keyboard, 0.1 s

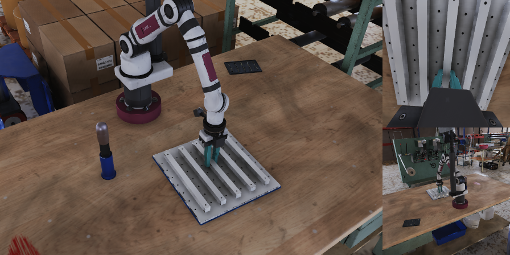R 92 944 929, 0 100 0, -86 0 -50, 17. Camera 968, 2 65 76, 100 -3 0

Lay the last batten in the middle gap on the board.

> z14
